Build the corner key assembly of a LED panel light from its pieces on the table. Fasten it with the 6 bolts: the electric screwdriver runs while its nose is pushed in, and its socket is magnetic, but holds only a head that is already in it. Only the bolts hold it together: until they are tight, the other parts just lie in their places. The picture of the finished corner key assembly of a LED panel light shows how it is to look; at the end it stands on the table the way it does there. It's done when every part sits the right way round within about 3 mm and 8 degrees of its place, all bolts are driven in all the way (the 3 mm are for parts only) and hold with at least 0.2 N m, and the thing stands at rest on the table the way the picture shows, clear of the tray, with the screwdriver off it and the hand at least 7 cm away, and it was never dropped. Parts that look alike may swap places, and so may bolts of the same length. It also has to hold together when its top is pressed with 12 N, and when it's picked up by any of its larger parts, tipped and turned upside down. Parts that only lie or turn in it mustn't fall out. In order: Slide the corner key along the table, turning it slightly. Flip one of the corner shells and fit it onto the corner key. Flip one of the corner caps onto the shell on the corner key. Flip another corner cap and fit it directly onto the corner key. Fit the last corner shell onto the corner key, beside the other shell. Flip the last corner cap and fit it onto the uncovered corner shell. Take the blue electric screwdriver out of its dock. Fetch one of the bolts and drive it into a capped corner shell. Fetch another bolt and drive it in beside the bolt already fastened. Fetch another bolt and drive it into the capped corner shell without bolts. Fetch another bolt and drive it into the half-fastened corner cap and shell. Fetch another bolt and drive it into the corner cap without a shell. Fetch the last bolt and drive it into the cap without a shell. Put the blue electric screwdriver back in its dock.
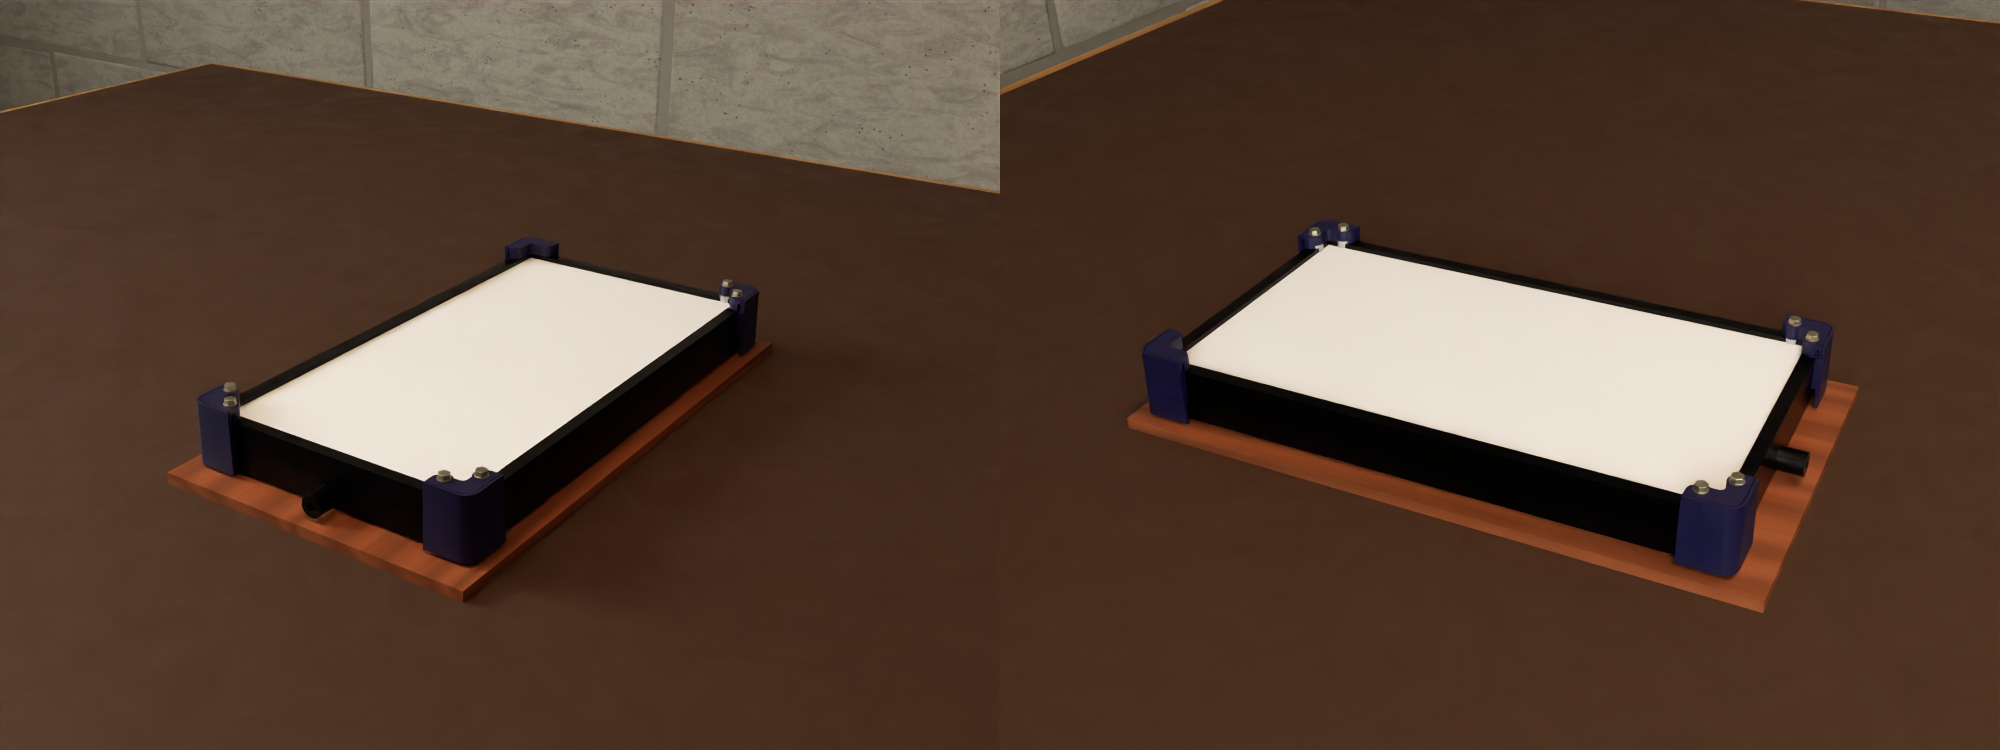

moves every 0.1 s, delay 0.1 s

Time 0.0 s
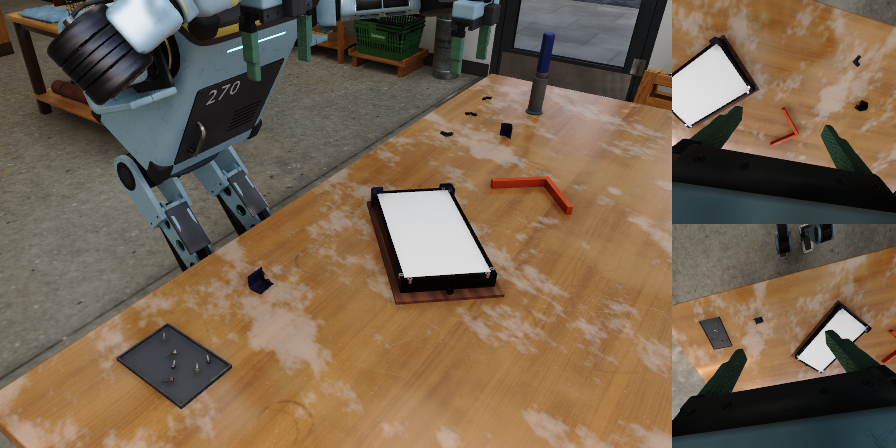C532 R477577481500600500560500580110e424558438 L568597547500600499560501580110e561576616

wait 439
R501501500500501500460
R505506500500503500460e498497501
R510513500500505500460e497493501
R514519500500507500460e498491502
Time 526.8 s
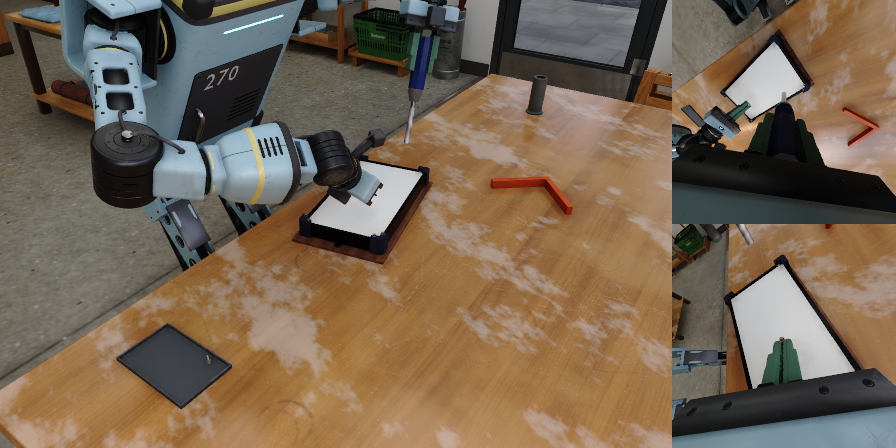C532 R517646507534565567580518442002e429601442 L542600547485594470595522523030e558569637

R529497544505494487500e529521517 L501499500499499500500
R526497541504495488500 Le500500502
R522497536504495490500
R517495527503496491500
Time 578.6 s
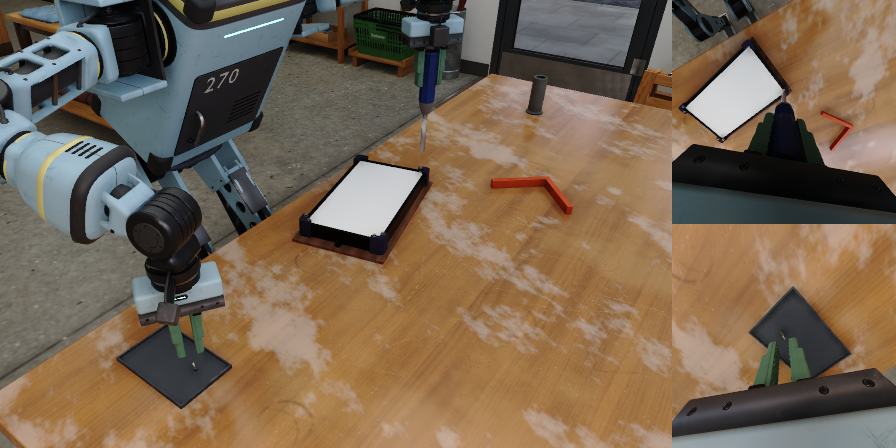C532 R446654405500600500406500465015e378577435 L547605541500600499596500527030e560564616

R499498503
R499499501
hold
hold
hold
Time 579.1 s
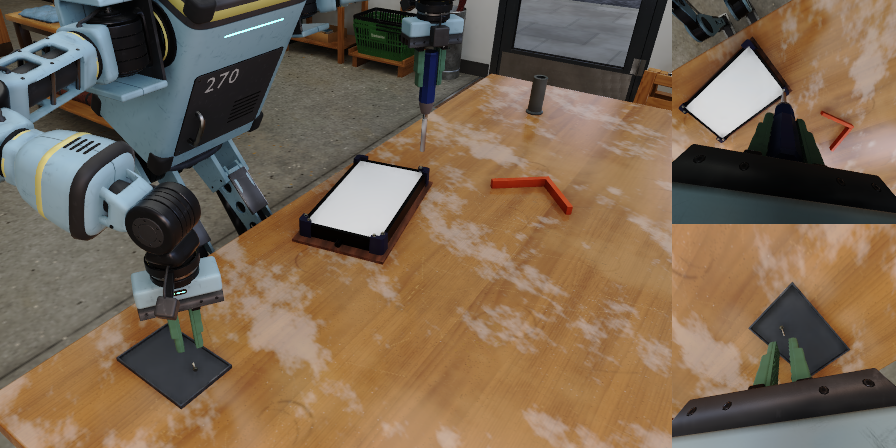C532 R445654405500600500406500465015e377577435 L547605541500600499596500527030e560564616

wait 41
R500503500500499500500
R500509499500496500500
R500514499500495501500
R500516499500496500500
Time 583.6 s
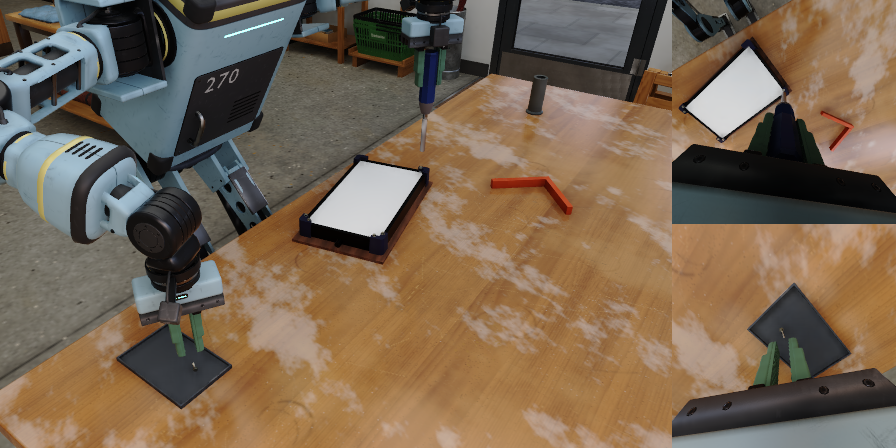C532 R445657405500600500408500461015e379578435 L547605541500600499596500527030e560564616

R501513500500497500500
R500510500
R500507500e503498499
R500505500
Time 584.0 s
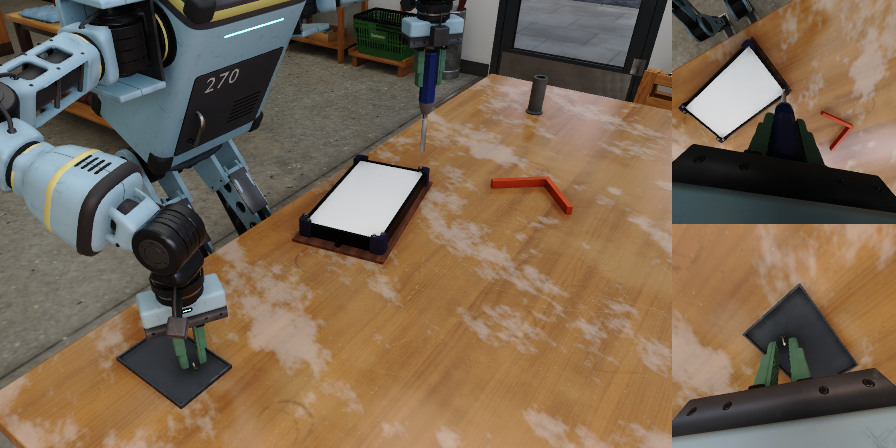C532 R445662405499600500409500459015e380579434 L547605541500600499596500527030e560564616

R501503500
R500503500
hold
hold
R500501500500500500485
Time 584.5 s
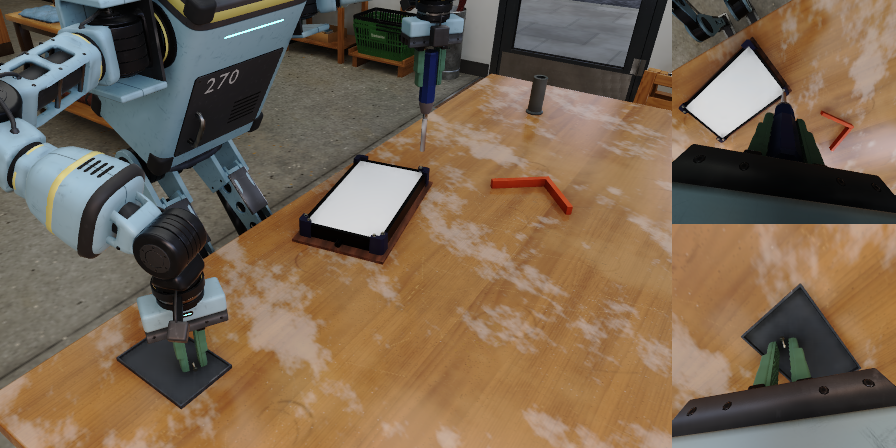C532 R446663405500600500409500459015e381579434 L547605541500600499596500527030e560564616

hold
hold
hold
hold
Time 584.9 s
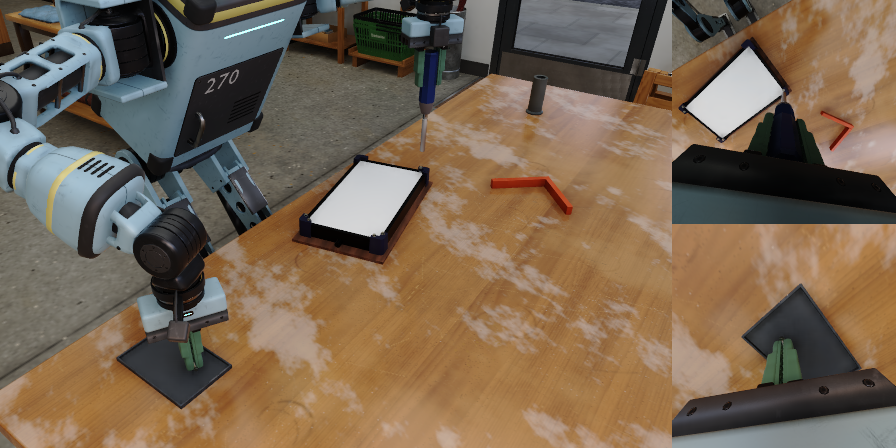C532 R446663405500600500409500459002e381579434 L547605541500600499596500527030e560564616

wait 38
R499498500 L500496500
R499491500 L500489500
R503482504500499499500 L501483499499500502500
R508477511501496498500 L504483497498500505500
R514479520501493496500 L507489496496500509500
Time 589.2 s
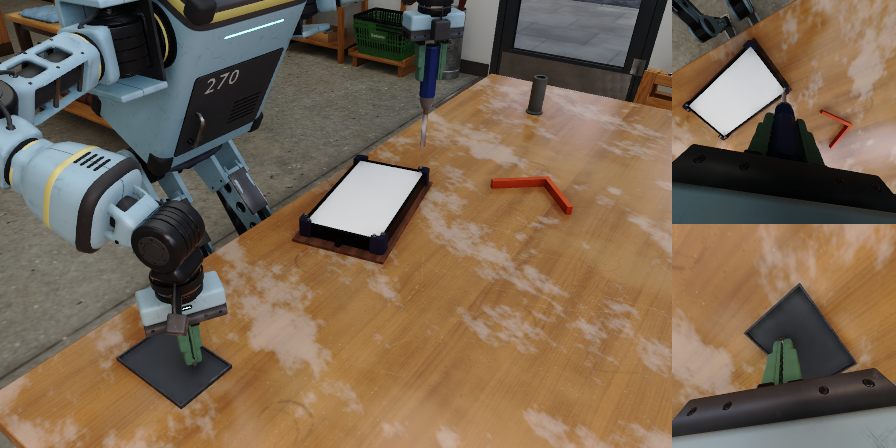C532 R447658406501600500410501457002e379577435 L547600541498600498596503527030e560562616

R522485530502489494500 L510498494494500513500
R528490538503486493500 L512504493494500515500
R531494543503484492500 L513507492493500516500
R532497545502484490500e508498498 L512508492493500515500
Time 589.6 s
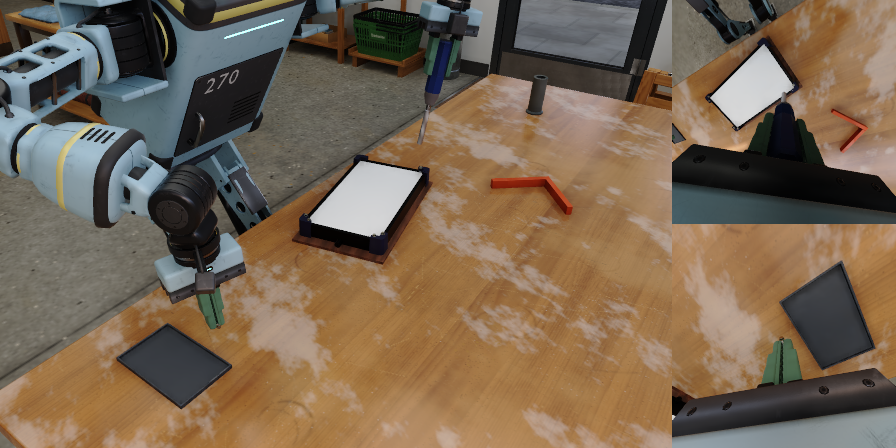C532 R455652418508600503417509444002e378577435 L551600538481598491594521526030e560566617

R531499544501484490500 L510507494494500513500
R532498544501485490500 L508504495495500510500
R532498545501485490500 L506504496497500508500
R532498544500484490500 L504503497498500506500
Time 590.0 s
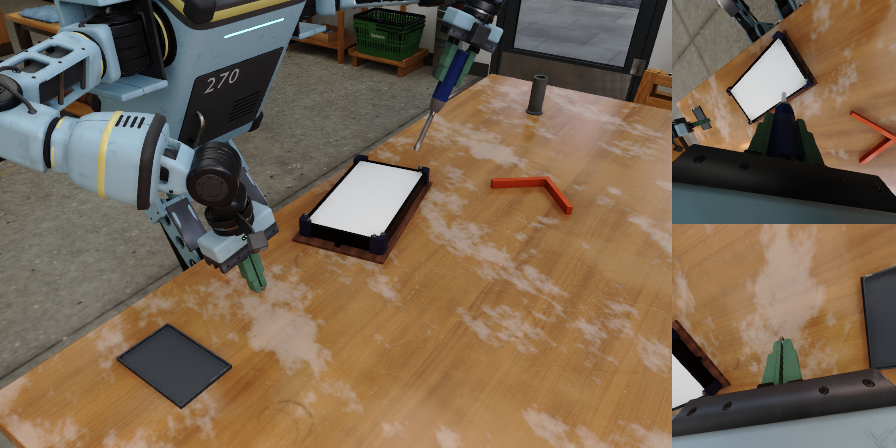C532 R471651440522597509438522425002e385577433 L556603535460590482587543523030e561573617

R532498543499484490500e522500497 L503502498498500504500
R531497543499485489500 L502500499498500502500
R531497544499486489500 L501500499499500502500
R531498544498486489500e529504498 L501501499
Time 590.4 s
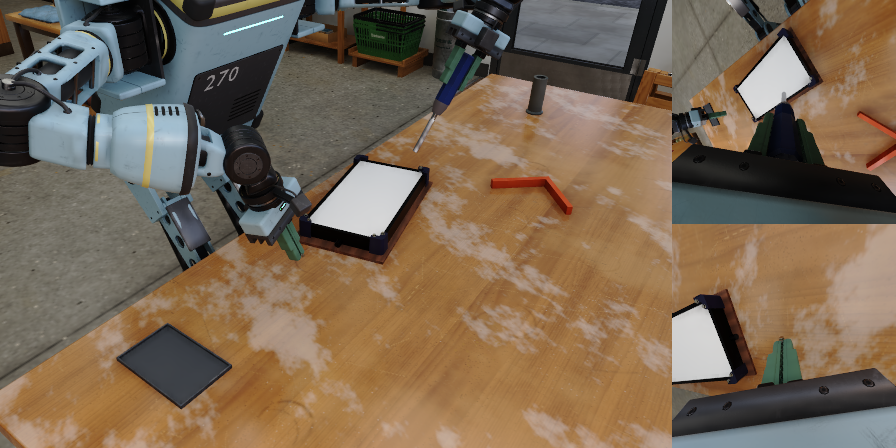C532 R485650459534593514461528412002e396579432 L557604534455587480585548521030e561574617

R532496544497486488500 L501499499499500501500
R530495543497486489500
R531495543497486488500e534505503
R531497543497486488500 L500500500500500501500
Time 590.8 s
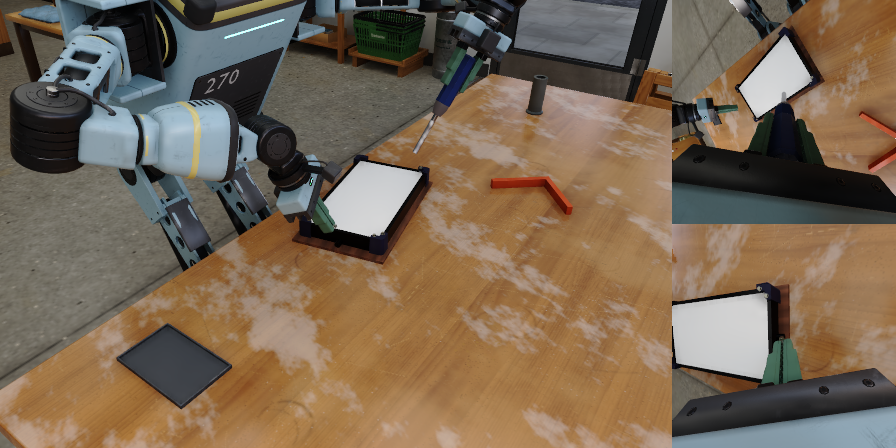C532 R498648476545588518483529406002e407580432 L558604534454586479584550521030e561575617

R531497543496487488500
R531497544495487488500e538511510
R531497544495487488500
R531497544494488487500e538513515
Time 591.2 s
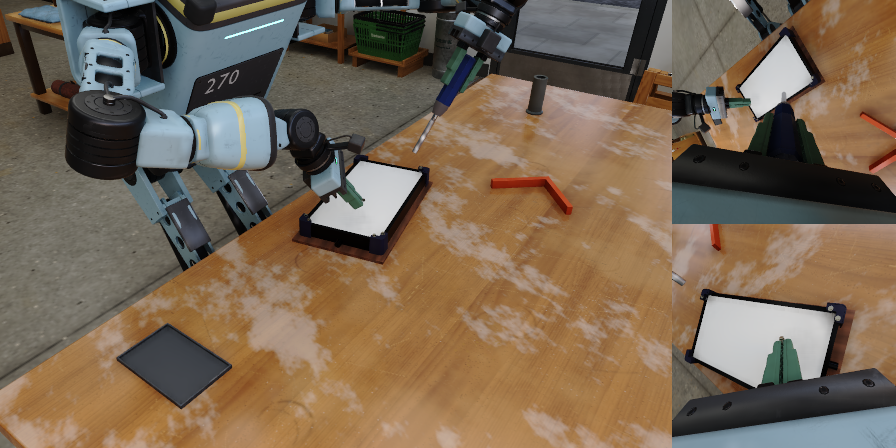C532 R512647495555580524508523403002e423584435 L557604534453586479584550521030e561575617

R531497543494489487500
R530496541494489488500e535513519
R528497536494490489500
R524497531495492490500e526510517
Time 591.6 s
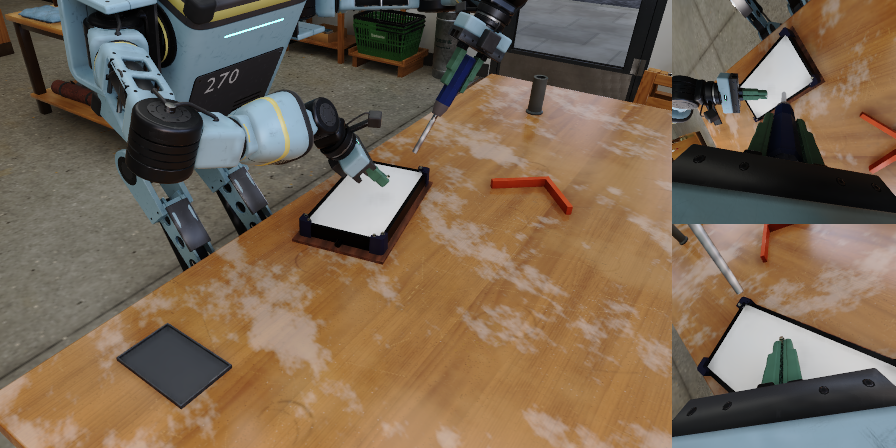C532 R527645516566570528531509405002e443591445 L558604534454586479584550521030e561575617

R517497522497495493500
R512497516498497495500
R509497511498498497500
R506499507499499498500
